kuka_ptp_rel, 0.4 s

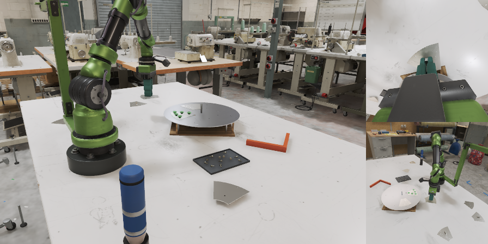R joints -18 29 32 100 -38 71 -100, 308 282 110, -3 -5 -100, 68 73 -6, 7. Camera -172 -743 401, 51 79 -35, 84 -54 1

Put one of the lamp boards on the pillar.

PTP_REL {A1 5.93, A2 -1.25, A3 -4.15, A4 -0.73, A5 3.24, A6 -0.45, A7 5.05}
GRIP(0.0)
